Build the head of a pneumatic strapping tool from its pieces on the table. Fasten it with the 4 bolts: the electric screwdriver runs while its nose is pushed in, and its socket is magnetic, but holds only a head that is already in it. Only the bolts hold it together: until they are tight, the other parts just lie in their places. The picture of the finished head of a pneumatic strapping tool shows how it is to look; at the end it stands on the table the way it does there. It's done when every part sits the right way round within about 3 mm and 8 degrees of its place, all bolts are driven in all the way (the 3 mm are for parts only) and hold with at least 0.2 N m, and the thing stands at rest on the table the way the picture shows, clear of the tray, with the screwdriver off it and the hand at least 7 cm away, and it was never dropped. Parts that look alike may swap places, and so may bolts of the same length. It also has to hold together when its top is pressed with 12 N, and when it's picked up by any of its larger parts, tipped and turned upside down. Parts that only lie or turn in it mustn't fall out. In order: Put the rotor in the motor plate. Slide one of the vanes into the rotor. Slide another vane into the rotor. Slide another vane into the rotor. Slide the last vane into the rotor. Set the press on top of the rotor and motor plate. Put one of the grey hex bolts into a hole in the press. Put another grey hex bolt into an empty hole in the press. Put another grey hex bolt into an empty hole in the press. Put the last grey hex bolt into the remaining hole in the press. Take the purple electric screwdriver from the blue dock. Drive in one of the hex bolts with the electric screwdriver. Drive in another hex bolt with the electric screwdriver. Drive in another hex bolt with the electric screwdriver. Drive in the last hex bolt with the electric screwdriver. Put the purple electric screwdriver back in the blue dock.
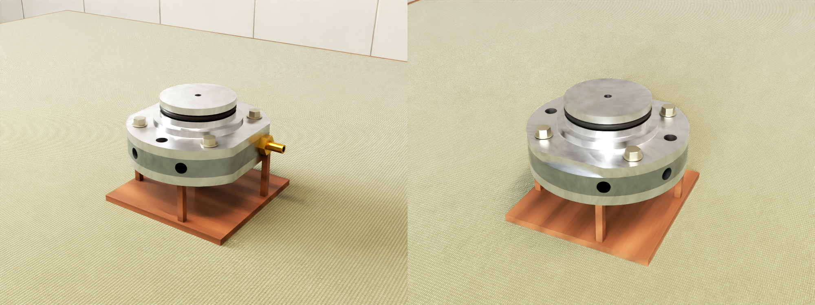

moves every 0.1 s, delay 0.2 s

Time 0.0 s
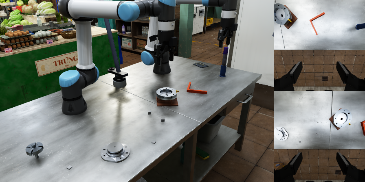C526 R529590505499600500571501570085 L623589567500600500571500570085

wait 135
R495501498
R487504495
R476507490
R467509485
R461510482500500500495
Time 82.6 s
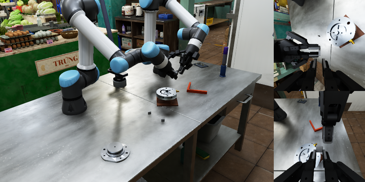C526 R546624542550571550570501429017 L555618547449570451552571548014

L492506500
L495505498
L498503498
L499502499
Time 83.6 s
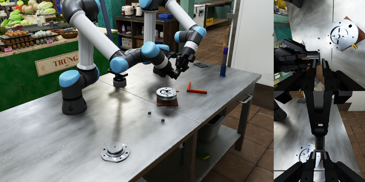C526 R546624542550571550570501429017 L551621547449570451553571546014

hold
L500500500
hold
hold
hold
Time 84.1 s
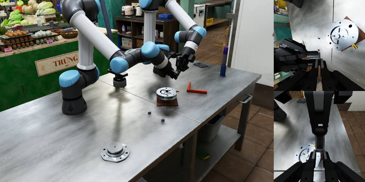C526 R546624542550571549570500428017 L551621547449570451553571547004

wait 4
R500500500500500500514
R500500500500500500511
hold
hold
L500499500
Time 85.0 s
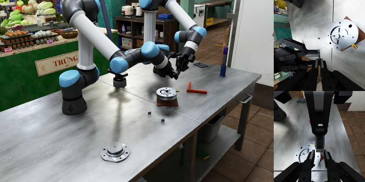C526 R546624542550571549570500428028 L551621547449570451553571546004

R495495496 L503496503501500499500
R490490491 L506493507502500498500
R485489483498500503500 L502499507507500492500
R482494475495500506500 L496510505514501485500
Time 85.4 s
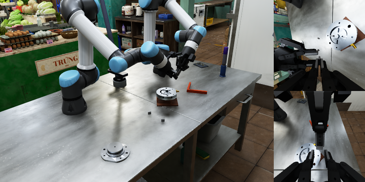C526 R544621540550571549570500428028 L552619548450572452554570547004

R481505467490500511500 L489520502520501479500
R482518461486500515500 L485527500523500475500
R483526458484499518500 L484529500522500473500
R484530458483499519503 L486528500520500475500
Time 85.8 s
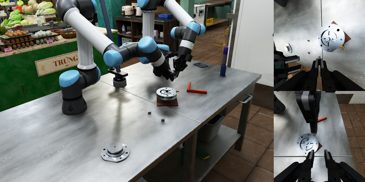C526 R536624527540583539570500428028 L548627549471592475569538561004

R484531459482500519500 L490524499516500481500
R483532459482500519500 L494522499511500487500
R484532463483500517496 L497517499505500494500
R487533469485500515495 L499512500
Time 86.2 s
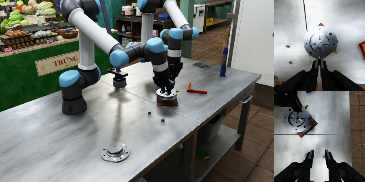C526 R530636509515597517570501429031 L544638549498600499575502566004

R491531478489500511500 L500507500
R495527488493500507500 L500504500
R498520496 L500502500
R500514499
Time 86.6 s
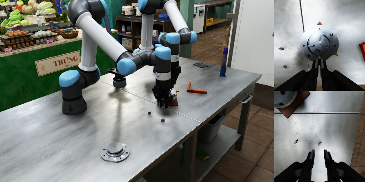C526 R525650499499600501570501429026 L544641549499600500575500566004

R500509499
R500505499
R500503500
hold
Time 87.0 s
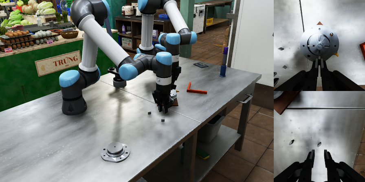C526 R525653498499600500570501429026 L544641549499600500575501566004

hold
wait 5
L499503501
L497510503
L496516505500500499500
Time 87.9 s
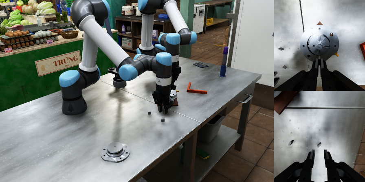C526 R525654498499600500570501429026 L544642549499600500575501566004

L497514504499500499500
hold
hold
hold
